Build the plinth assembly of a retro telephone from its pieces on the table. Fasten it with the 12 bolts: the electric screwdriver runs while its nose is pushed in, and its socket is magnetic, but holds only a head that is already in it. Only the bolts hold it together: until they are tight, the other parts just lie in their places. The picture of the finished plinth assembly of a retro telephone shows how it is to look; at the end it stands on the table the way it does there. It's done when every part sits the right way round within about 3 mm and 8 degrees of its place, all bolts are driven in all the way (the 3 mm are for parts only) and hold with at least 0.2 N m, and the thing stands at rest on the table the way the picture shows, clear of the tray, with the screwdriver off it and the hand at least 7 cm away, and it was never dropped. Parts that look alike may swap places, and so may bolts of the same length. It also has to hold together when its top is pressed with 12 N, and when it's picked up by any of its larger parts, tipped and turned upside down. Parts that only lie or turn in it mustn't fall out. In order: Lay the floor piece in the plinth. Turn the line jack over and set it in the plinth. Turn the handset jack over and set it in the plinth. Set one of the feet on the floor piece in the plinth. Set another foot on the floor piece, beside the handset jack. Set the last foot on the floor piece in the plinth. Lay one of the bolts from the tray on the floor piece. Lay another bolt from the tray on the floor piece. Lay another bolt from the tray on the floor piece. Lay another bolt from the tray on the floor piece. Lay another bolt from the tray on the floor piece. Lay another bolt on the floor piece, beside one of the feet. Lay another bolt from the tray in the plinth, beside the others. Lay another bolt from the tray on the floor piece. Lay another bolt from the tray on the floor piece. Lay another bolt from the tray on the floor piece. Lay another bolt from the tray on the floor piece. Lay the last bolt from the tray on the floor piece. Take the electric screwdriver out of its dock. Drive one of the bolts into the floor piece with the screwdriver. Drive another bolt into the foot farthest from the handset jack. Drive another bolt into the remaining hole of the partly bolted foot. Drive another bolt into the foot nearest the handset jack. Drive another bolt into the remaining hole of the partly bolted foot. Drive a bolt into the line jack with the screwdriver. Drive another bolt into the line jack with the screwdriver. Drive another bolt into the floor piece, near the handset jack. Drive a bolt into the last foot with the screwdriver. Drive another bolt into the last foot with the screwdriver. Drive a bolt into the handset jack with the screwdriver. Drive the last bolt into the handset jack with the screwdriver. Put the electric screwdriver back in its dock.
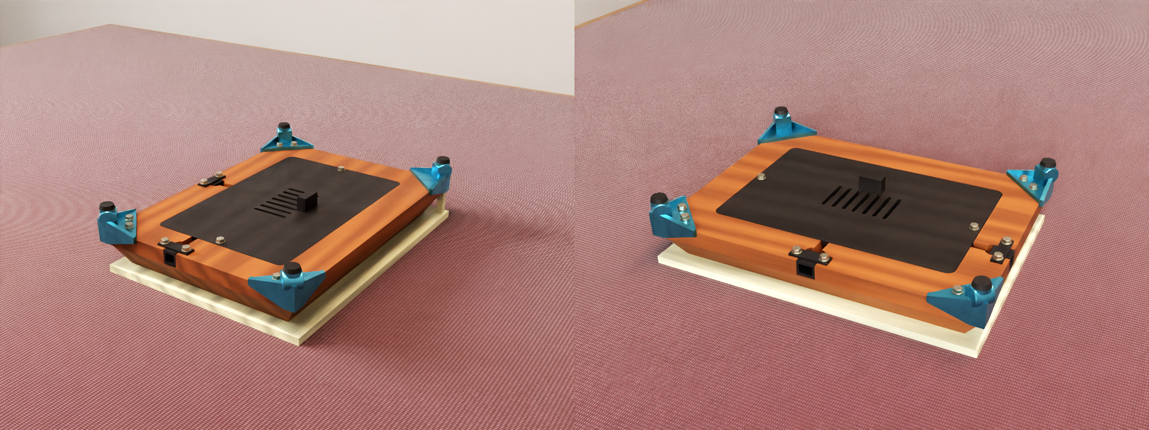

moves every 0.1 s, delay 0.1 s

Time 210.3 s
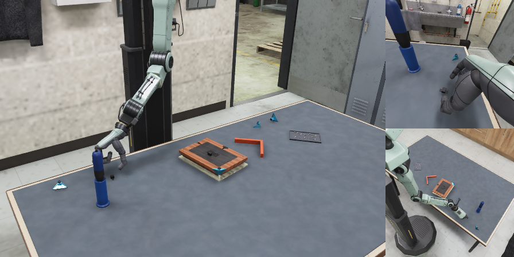C525 R421690566514587453404499471036t520519637i519597644m508552589r487549580e465613683

Rt501507496i502492492
Rt501510498i502491497
Rt500508499
Ri501495500
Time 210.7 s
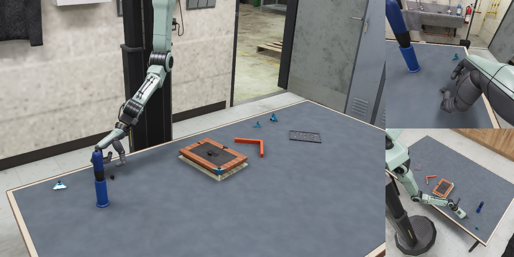C525 R421690566514587453404499471022t522528629i522585631m508552589r487549580e465613683

Rt500501500i500495500
hold
Rt500501500
Rt500499499
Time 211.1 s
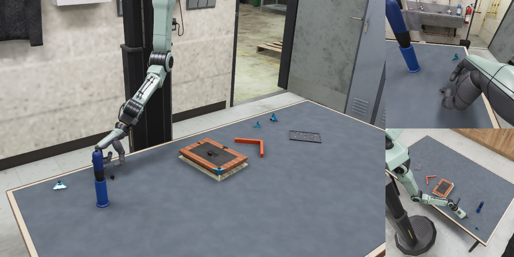C525 R421690566513587453404499471014t522532629i523578631m508552589r487549580e465613683

Rt500501499i500498499m500500498r500500498
Rm500500497r500500496
Rm500500496
Rt500501501i500501501m500500502r500500502
hold
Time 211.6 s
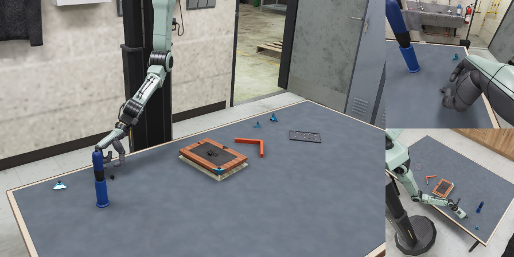C525 R421690566513587453404499471012t522533628i524576630m508552586r487549576e465613683

hold
Ri500501500
hold
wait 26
R501505498
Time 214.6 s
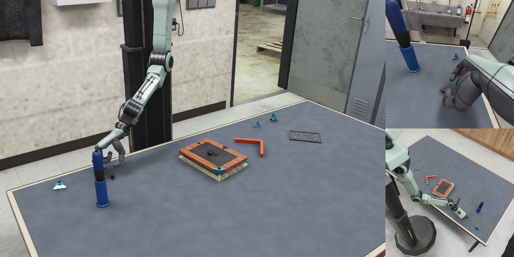C525 R421690566513587453404499471012t522534629i523578631m508552589r487549580e465613683

R503511494
R504513493
R503512494500499500500
R502510496
